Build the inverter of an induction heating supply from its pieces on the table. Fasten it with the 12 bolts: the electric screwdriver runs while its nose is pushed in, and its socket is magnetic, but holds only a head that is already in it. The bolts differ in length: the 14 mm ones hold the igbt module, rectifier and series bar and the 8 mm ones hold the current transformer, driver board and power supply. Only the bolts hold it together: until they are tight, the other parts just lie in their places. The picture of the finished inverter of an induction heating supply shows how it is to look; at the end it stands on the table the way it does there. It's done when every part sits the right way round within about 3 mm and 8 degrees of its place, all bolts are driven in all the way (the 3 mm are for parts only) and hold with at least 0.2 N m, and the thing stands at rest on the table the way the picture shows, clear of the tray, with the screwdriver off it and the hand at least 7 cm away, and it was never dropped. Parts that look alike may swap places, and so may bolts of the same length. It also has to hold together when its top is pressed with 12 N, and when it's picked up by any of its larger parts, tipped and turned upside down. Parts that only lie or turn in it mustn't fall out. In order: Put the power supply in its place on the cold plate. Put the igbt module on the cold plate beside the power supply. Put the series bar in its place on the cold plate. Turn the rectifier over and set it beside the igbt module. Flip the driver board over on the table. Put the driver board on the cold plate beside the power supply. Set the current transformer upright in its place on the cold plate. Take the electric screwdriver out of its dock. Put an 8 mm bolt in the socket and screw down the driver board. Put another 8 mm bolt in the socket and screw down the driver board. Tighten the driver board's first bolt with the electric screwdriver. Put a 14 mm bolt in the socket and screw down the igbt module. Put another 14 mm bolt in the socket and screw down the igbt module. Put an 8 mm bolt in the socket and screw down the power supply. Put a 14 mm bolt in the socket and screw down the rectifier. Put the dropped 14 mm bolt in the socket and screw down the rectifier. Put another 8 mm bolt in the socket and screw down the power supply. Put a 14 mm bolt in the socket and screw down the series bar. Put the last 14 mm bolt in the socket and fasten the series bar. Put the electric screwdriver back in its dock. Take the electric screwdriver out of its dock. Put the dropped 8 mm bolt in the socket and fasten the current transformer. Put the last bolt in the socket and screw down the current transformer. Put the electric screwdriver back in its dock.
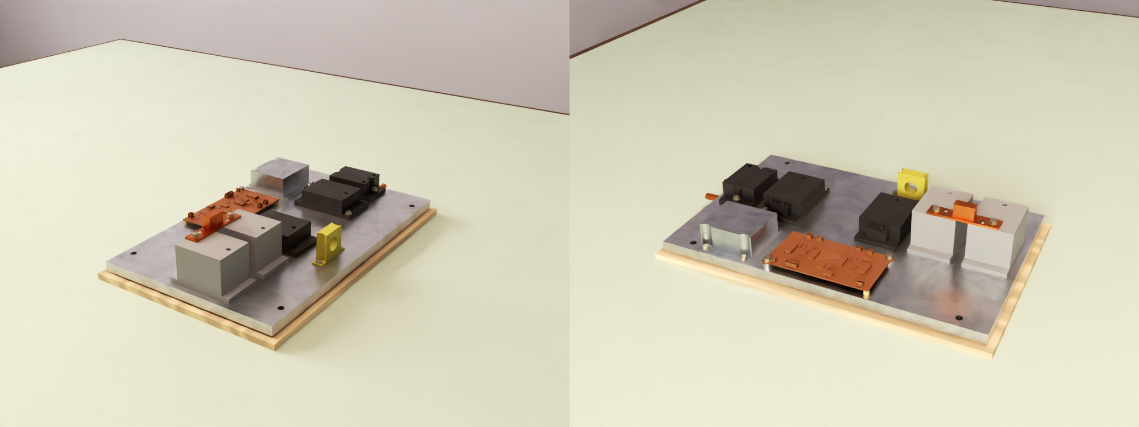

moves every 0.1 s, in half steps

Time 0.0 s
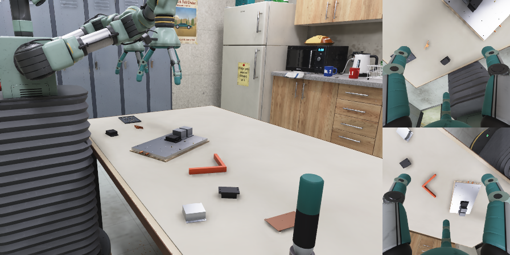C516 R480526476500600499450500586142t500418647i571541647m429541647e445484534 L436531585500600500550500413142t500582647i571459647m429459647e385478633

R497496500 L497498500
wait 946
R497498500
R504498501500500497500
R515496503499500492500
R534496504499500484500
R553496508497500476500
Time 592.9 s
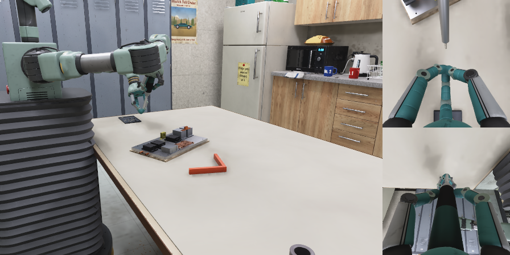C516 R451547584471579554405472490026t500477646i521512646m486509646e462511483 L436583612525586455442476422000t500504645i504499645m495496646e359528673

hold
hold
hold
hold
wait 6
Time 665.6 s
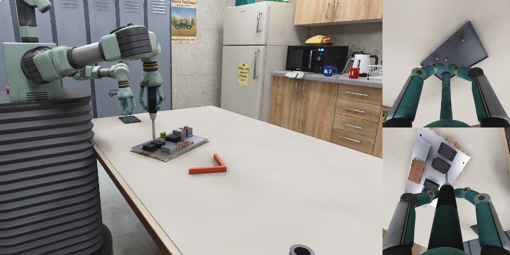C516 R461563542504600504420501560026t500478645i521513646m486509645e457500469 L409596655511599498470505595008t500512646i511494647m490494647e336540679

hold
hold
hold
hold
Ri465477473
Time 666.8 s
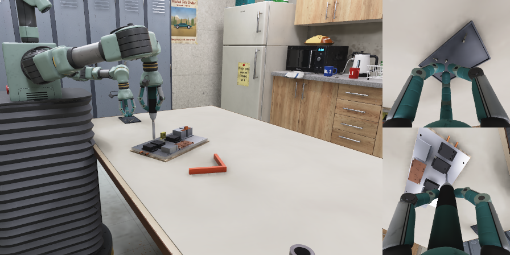C516 R461563542504600504420501560026t500478645i521513646m486509645e457500469 L409598655511599498469505595008t500512646i511494647m490494647e336541679

hold
hold
hold
hold
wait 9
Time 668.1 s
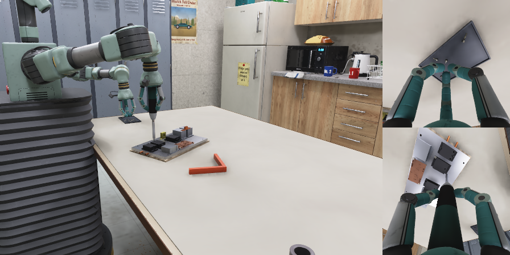C516 R461563542504600504420501560026t500478645i521513646m486509645e457500469 L409598655511599498469505595008t500512646i511494647m490494647e336541679

hold
hold
hold
hold
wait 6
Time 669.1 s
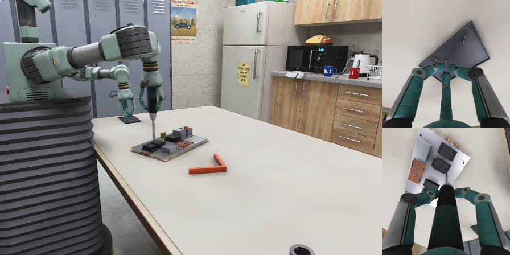C516 R461563542504600504420501560026t500478645i521513646m486509645e457500469 L409598655511599498469505595008t500512646i511494647m490494647e336541679

hold
hold
hold
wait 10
L498498499500502500500
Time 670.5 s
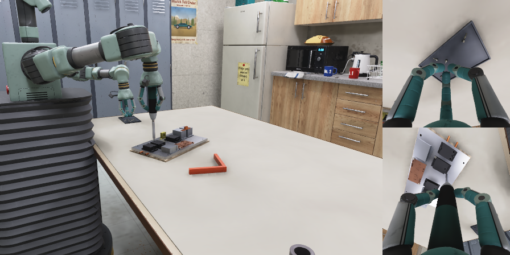C516 R461563542504600504420501560026t500478645i521513646m486509645e457500469 L409598655511599498469505595008t500512646i511494647m490494647e336541679

R500496497 L498502496500512500500
R502498497 L498508496502524501500
R503500495 L500514497502534501500
R503500495 L500520497502538501500
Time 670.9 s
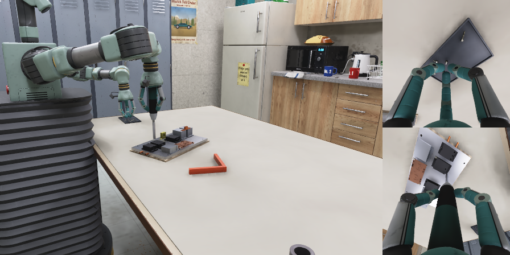C516 R462563542504600504420501560026t500478645i521513646m486509645e457500469 L410599655510599497481505598008t500512646i511494647m490494647e337541679

R503500495 L501522498500528500500
R501500496 L501522498500518500500
R500500497 L500518497
R498500499
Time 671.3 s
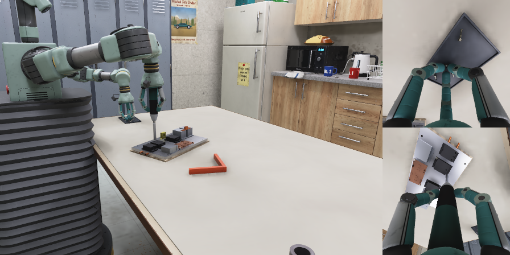C516 R462564541504600504420501560026t500478645i521513646m486509645e457500468 L410603655509599496491505600008t500512646i510494646m490494647e337542678

R498500499 L498504499
R497500500
hold
Lt500500501
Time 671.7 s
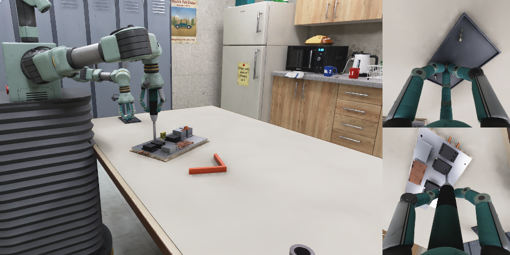C516 R462565541504600504420501560026t500478645i521513646m486509645e457501469 L410603655509599496492505600007t500512646i510494646m490494647e337542678

hold
R498496499
hold
Li500499501
hold
Lt500502501
Li501499500
hold
hold
hold
hold
Lt500503501i501500501
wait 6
Lt500503502
Li502499501
hold
hold
hold
hold
hold
Lt500496500i496502500m504502500
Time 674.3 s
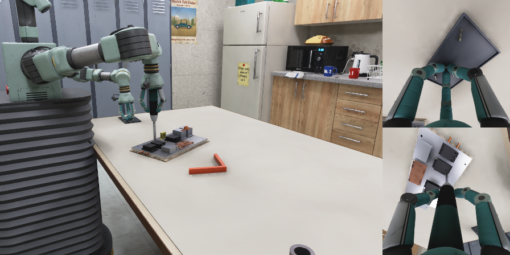C516 R462565541504600504420501560026t500478645i521513646m486509645e457501469 L410603655509600496492505600007t500511647i510494647m490494647e337542678

R498498499 Lt500495500
R500500500 Lt500495500i495503500m504503500
R500502500 Lt500496500i496503500m504503500
R498502499 Lt500490494i487508491m514508491
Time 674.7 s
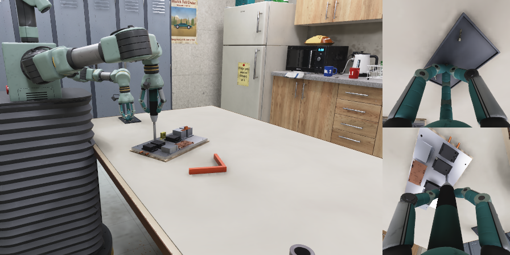C516 R462565541504600504420501560026t500478645i521513646m486509645e457501469 L410603655509599496492505600000t500507647i507496647m493496648e337542678

R497502500 Lt500477485i473516477m528516476
R497502500 Lt500469476i464520463m538522461
hold
R498500499 L497498498t500471478
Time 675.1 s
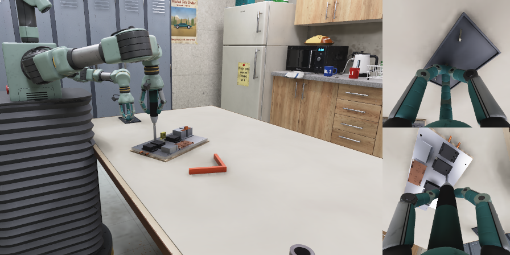C516 R462566541504600504420501560026t500478645i521513646m486509645e457502469 L410603655509599496492505600000t500504645i504499645m495496646e337542678

R498498499 L497492498m536522463
L498484499
L498474499
L500470500
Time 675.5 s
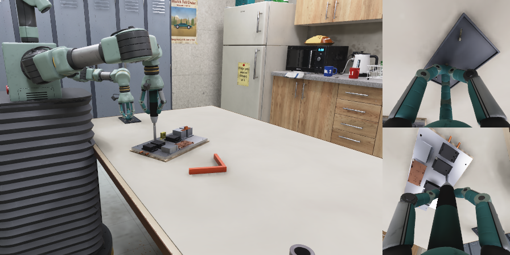C516 R462566541504600504420501560026t500478645i521513646m486509645e458502469 L410602655509599496492505600000t500504645i504498645m495496646e337541678

L498472499
L498478499
hold
hold
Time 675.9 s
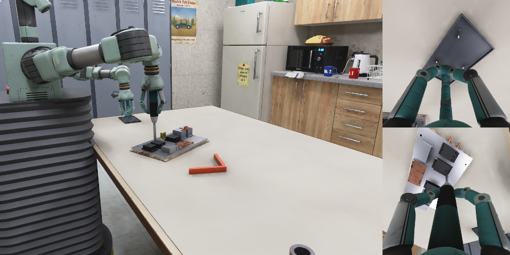C516 R462566541504600504420501560026t500478645i521513646m486509645e458502469 L410598655509599496492505600000t500504645i504498645m495496646e337540679

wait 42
R498500499
R498502499
R498504499
hold
R498506499
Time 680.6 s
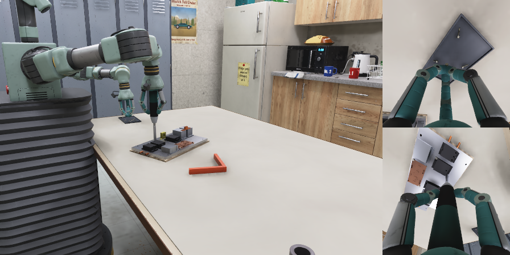C516 R462567541504600504420501560026t500478645i521513646m486509645e458502469 L410598655509599496492505600000t500504645i504498645m495496646e337540679

hold
R498506499
R498506499
hold
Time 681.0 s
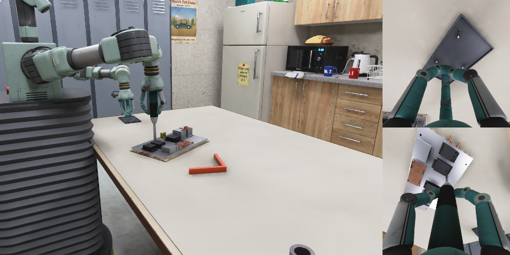C516 R462567541504600504420501560026t500478645i521512646m486509645e458502469 L410598655509599496492505600000t500504645i504498645m495496646e337540679

hold
hold
hold
hold
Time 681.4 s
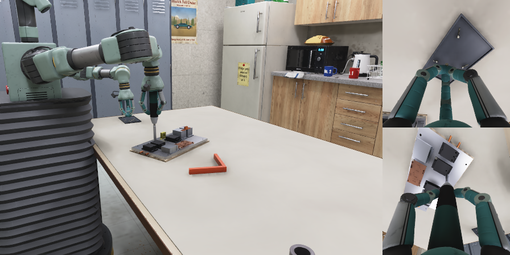C516 R462567541504600504420501560026t500478645i521512646m486509645e458502469 L410598655509599496492505600000t500504645i504498645m495496646e337540679

hold
hold
hold
hold
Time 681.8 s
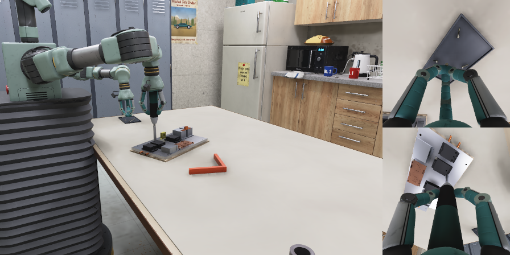C516 R462567541504600504420501560026t500478645i521512646m486509645e458502469 L410598655509599496492505600000t500504645i504498645m495496646e337540679

hold
hold
hold
R500504497
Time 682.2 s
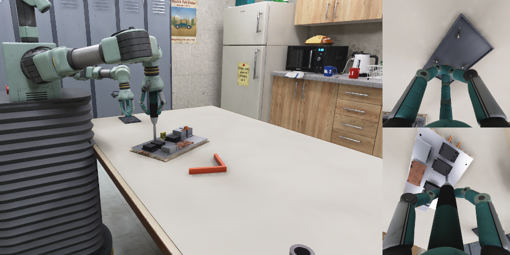C516 R462567541504600504420501560026t500478645i521512646m486509645e458502469 L410598655509599496492505600000t500504645i504498645m495496646e337540679

R500516497e502504501
R500530497t501529483
R500538497t501529483
R500544497i464479473
